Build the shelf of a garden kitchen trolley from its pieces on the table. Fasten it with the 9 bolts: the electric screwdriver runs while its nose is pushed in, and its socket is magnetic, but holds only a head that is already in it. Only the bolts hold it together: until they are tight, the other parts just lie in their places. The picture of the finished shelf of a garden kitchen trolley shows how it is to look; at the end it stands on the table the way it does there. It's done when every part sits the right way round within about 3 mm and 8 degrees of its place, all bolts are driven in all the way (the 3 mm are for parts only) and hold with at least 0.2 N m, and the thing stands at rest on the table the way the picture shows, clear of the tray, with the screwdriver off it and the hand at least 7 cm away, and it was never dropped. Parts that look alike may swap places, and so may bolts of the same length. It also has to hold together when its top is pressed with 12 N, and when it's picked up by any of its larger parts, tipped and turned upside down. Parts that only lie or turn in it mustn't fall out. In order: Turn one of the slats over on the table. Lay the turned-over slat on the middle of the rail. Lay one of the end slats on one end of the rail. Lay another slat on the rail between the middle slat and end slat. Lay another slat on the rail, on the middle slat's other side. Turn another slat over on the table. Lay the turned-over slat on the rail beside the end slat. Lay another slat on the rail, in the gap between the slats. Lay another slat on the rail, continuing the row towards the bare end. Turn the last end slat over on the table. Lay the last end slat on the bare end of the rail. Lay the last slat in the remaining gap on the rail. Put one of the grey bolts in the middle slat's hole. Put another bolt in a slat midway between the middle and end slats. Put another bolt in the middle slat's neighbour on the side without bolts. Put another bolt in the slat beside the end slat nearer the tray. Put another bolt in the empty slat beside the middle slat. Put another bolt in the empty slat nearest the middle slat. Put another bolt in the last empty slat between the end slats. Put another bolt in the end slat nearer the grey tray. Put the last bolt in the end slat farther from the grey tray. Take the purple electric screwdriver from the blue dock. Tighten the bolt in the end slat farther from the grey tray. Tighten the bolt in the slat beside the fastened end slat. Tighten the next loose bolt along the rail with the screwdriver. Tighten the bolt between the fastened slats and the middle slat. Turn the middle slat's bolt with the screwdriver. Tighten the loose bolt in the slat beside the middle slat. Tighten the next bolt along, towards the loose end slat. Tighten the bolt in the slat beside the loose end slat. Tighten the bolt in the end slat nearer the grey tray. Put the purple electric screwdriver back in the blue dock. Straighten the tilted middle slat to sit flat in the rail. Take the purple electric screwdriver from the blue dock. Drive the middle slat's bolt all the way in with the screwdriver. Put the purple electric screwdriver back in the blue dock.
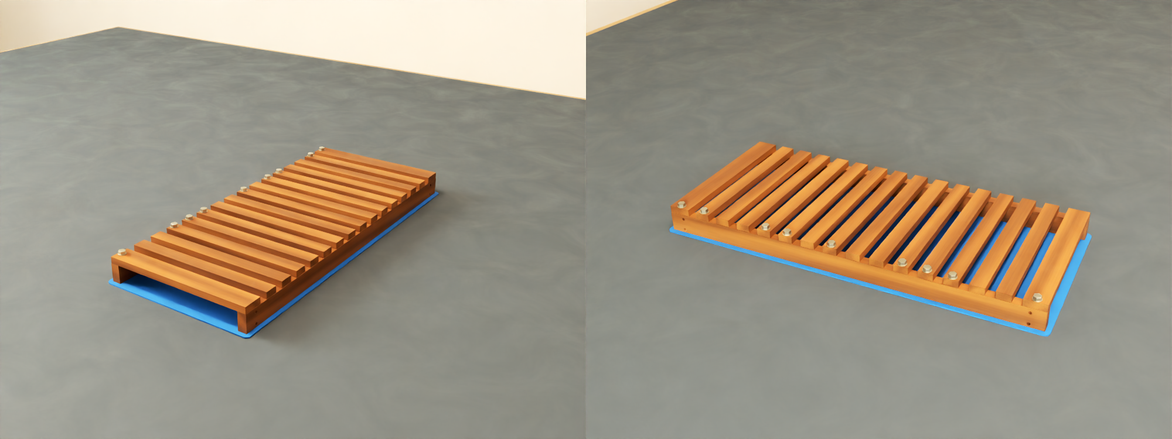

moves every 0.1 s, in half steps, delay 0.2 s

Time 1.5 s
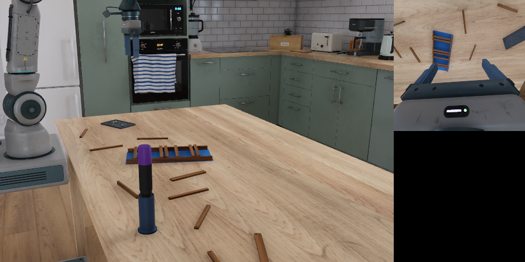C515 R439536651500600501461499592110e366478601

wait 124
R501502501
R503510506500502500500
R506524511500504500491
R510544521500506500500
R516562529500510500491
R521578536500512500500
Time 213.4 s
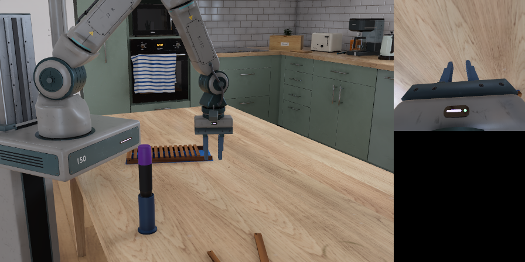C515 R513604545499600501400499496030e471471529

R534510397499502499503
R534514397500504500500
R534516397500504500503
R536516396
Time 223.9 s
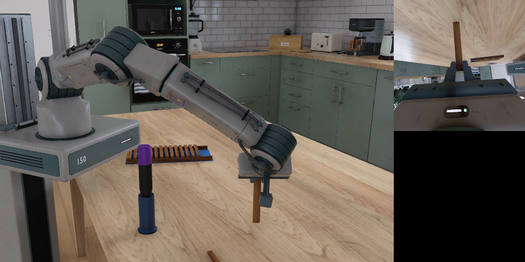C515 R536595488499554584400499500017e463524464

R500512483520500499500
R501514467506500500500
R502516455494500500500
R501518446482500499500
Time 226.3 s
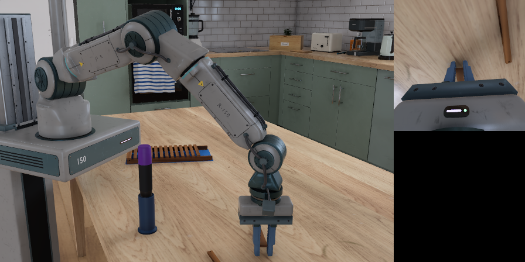C515 R536627458499600501400499501017e476511481

hold
hold
R500500500500500500506
hold
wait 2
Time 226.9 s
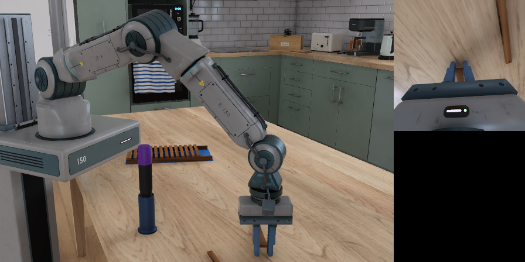C515 R536627457499600501400499501023e476511481

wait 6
R500498500
R500494500
R500486508500500500504
R499480521
R500478541
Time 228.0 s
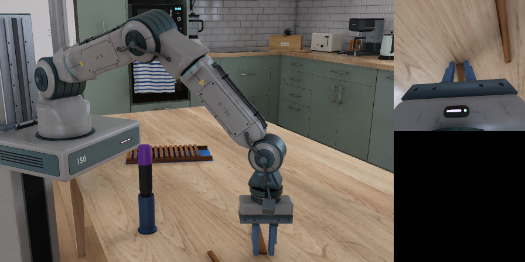C515 R536626458499600501400499501027e475509482

R500482561
R499488574500500500503e515464545
R498492575
R497494567
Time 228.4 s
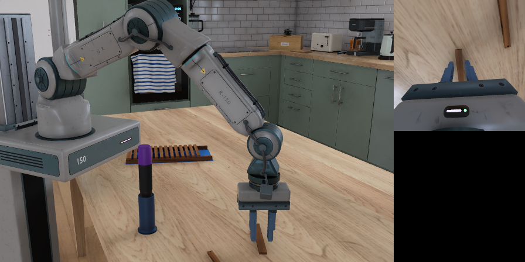C515 R536622470499600501400499501030e477502488

R498496548
R501496528
hold
R500500503500500500504
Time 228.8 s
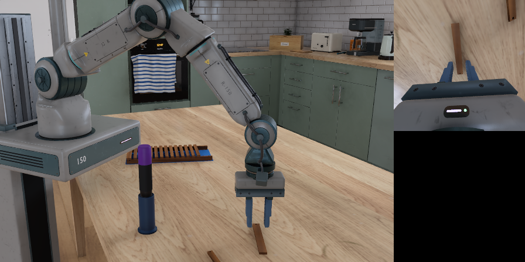C515 R536621480499600501400499501030e479498494

hold
hold
hold
R500500500500500500504
R500500500500500500504
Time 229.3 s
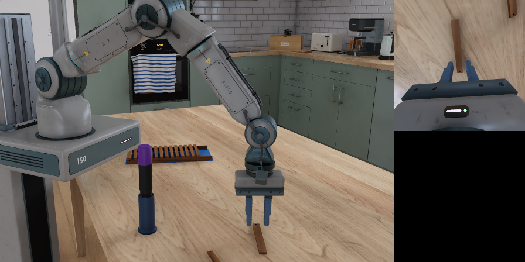C515 R536621481499600501400499501030e479498494

R500500500500500500497
hold
hold
hold
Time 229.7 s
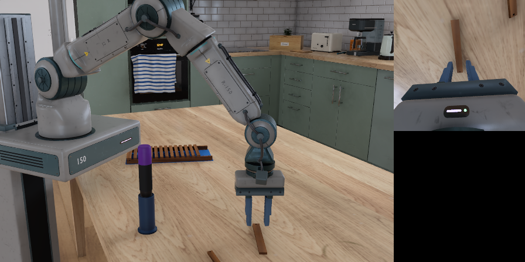C515 R536621481499600501400499501031e479498494

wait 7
R500500497
R500502489
R499506475500500500503
R500512456
R501516443500500500494
R503516445
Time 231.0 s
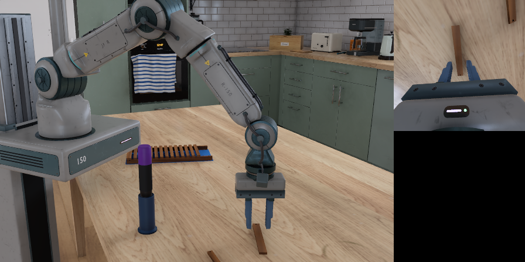C515 R536623476499600501400499501034e478501491

R500516456
R499514475
R500514489
R501510496
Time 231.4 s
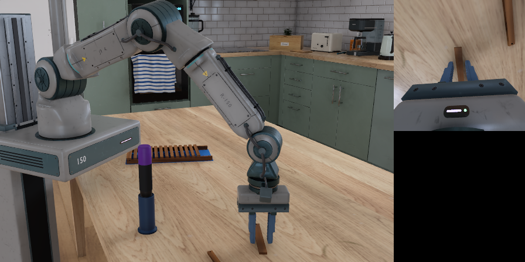C515 R536626466499600501400499501029e478506486

R499506499
hold
R500502500
R500502500
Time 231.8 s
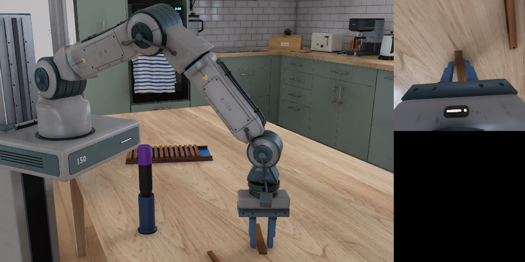C515 R536627466499600501400499501028e478507486

hold
hold
R500500500
R499496501
R499492501
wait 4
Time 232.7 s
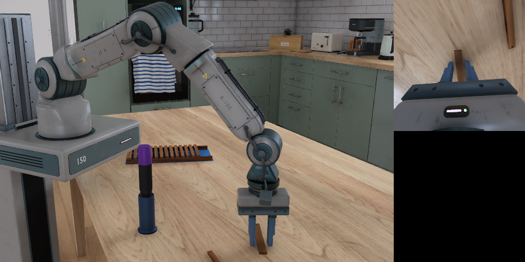C515 R536626466499600501400499501029e478506486

hold
hold
R500500500500500500485
hold
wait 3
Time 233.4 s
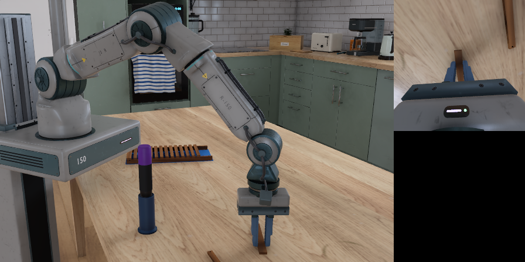C515 R536627466499600501400499501017e478506486

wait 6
R499496499
R500490497
R500480500
R502468504
R498460517
R494458536
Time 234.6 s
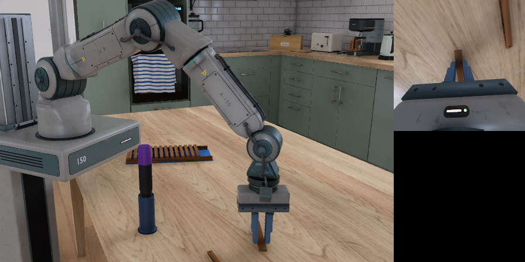C515 R536623466499600501400499501017e477503487

R489462558501498501500
R485472580
R483480597
R484480604500498500500
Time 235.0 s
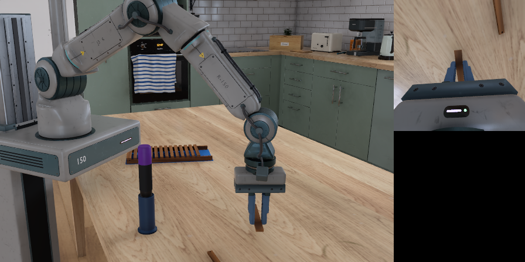C515 R534615477499600501400499501017e475494493

R483480608
R479482607500498500500
R479484607
R480482605500496500500
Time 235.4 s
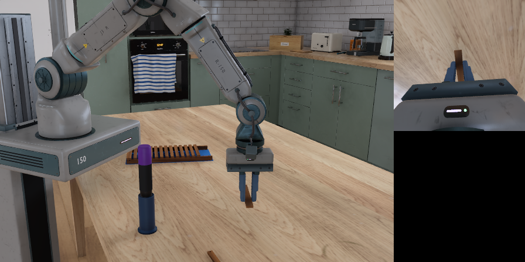C515 R530611500499600501400499499017e476485505

R480482605
R481484607
R481488607501498501500
R483490605501496501500
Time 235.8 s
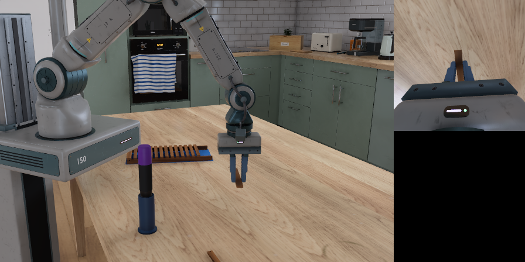C515 R526607523500600500400500498017e475478519

R484490606
R483490608500498500500
R483494608500496500500
R480502605
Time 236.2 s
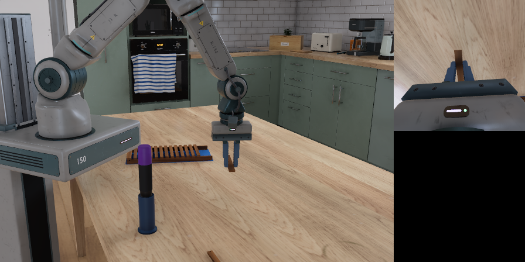C515 R523605546499600501400499496017e475475532

R479508604500496500500
R479510604
R479510604500498500500
R481510604500498500500
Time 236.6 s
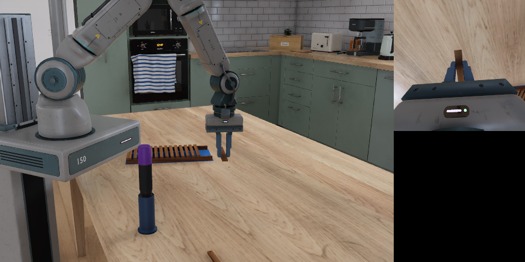C515 R519607568499600500400499493017e476475546

R481514604500496500500e499516574
R481518604
R481518604501498499500
R481518604501498499500
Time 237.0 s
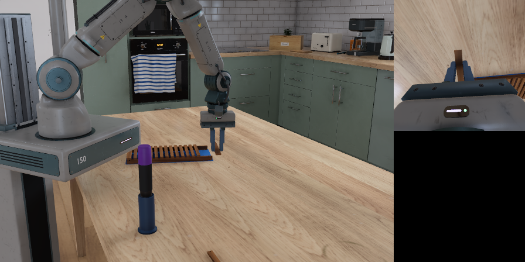C515 R515610590499600500400499491017e476479561

R481520601500496500500
R483522597
R487522584
R490522562501498499500
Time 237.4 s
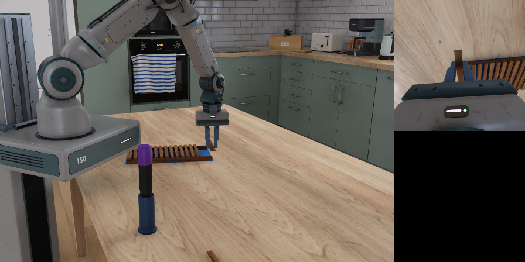C515 R512614612499600500401499489017e475485575

R494522538
R498516517
R499510504
hold
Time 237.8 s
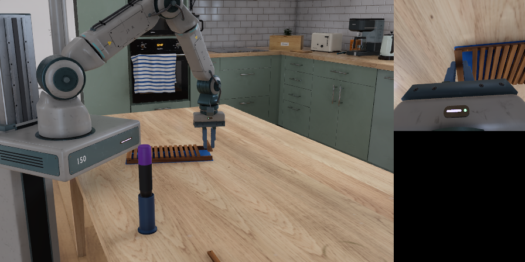C515 R510618621499600500401499488017e475490582

hold
hold
R500500500
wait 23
R500502500
R500506500
R500510500
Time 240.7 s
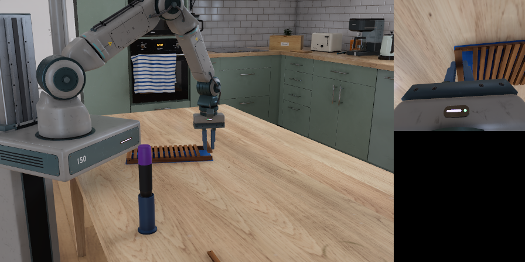C515 R510619621500600500401500488017e476490582

R500510500
R497508500
R497506500
hold
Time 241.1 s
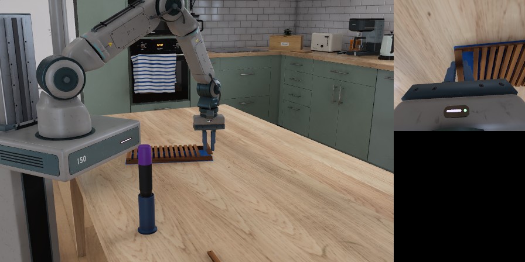C515 R510621621500600500401500488017e476491583

hold
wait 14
R501500499
hold
hold
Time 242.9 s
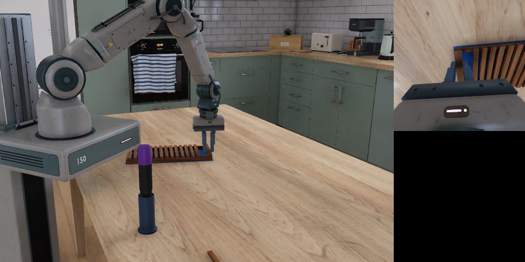C515 R510621621500600500401500488017e476492583

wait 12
R500500500500500500515
R500500500500500500504
hold
hold
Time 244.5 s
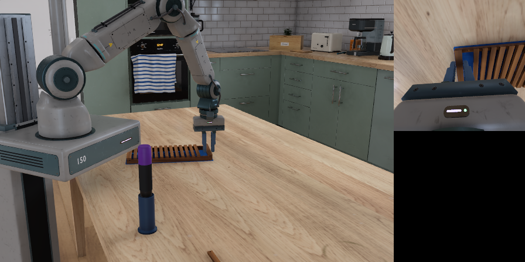C515 R510622621500600500401500488026e476492583

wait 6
R500496500
R500492500
hold
hold
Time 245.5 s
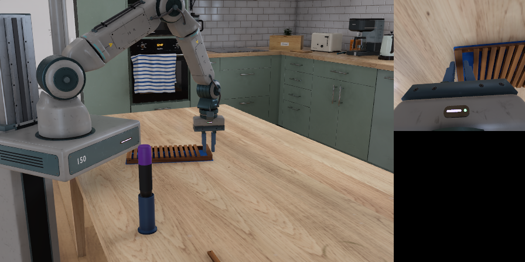C515 R510621621500600500401500488021e476491583

R500500500499500501486
hold
hold
hold
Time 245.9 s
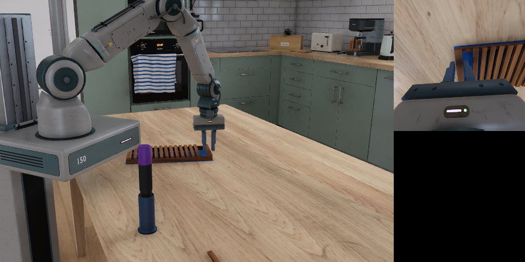C515 R510620621499600500401499488003e476491583

hold
R500502500
R499506499
R499510499
R499510499
R500508500
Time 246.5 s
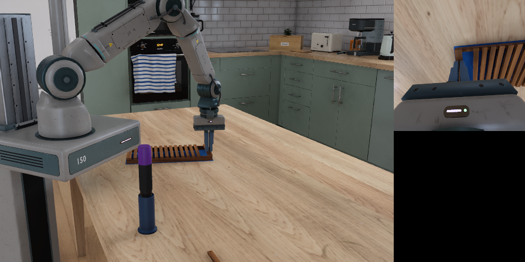C515 R510621621499600500401499488003e477492583

hold
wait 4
R500504500
R501498499
R501492499
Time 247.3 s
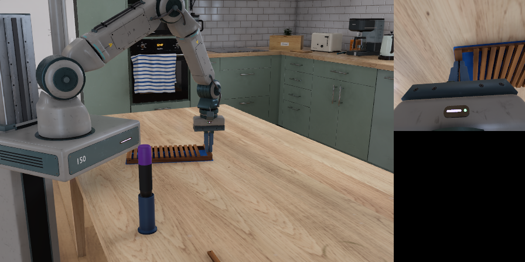C515 R510621621499600500401499488003e477492583

hold
hold
hold
R500502500
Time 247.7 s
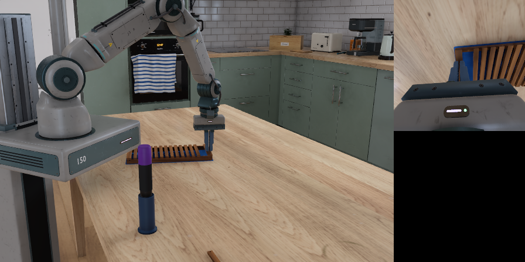C515 R510621621499600500401499488003e476491582

R500504500
R500506500
R500508500
R500508500
hold
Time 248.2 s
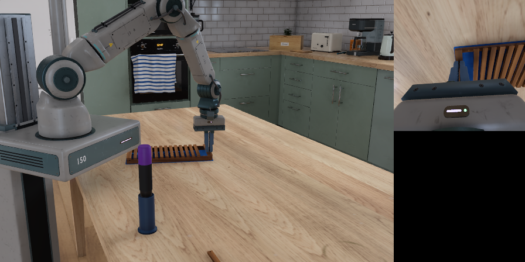C515 R510622621499600500401499488003e477492583

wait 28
R499502499
R500498494500500500515
R502494483
R505492474500500500508
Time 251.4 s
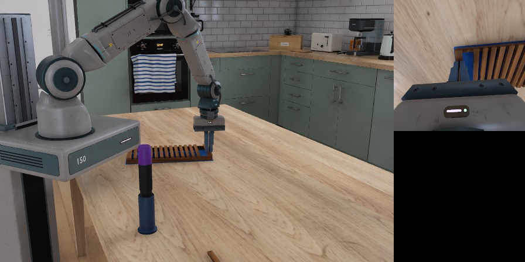C515 R510621621499600500401499488003e477492583

R505498480
R503506489
R500508494
R500506497
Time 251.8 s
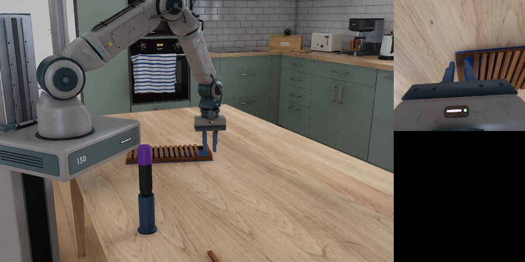C515 R511621617499600500401499488023e477491580

hold
hold
hold
hold
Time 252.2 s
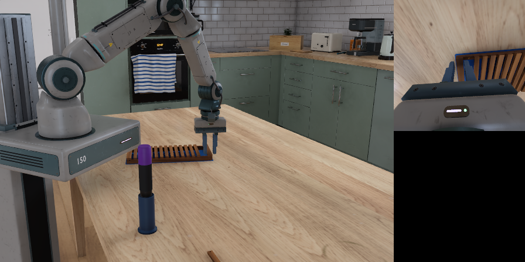C515 R511622617499600500401499488023e478491580

hold
R500500500501500499491
hold
R501500499500500500500
hold
R501500499500500500497
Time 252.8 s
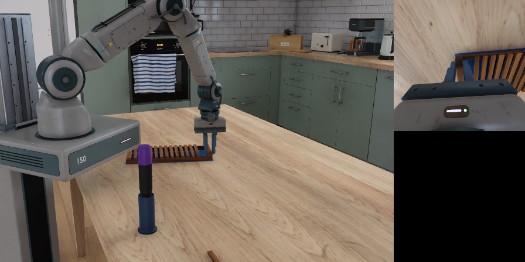C515 R511622617499600500401499488017e478491580

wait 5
R500500500
hold
R497498500
hold
hold
hold
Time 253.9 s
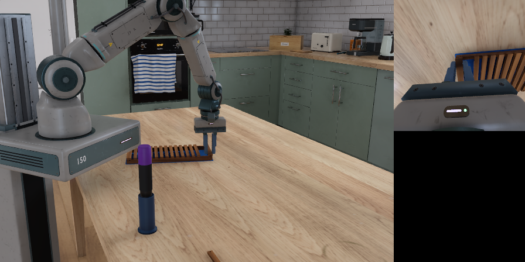C515 R511622617499600500401499488017e477491580

hold
hold
hold
hold
R499498501
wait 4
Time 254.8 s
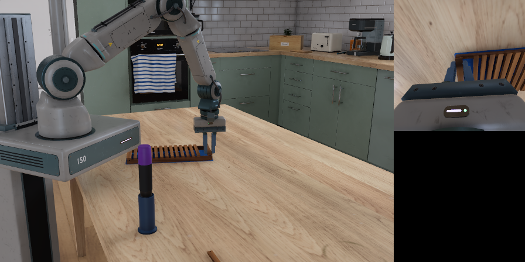C515 R510621617499600500401499488017e477491580

hold
R500500500500500500514
R500500500500500500504
hold
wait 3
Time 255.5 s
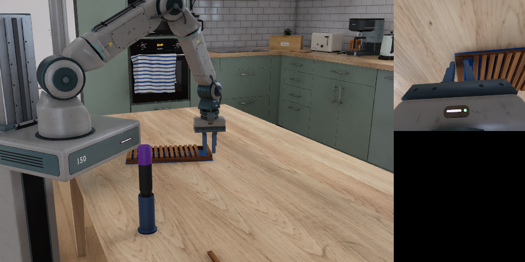C515 R511621617499600500401499488021e477491580

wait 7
R500498500
R500494500
R501492499
hold
hold
R499500501500500500486
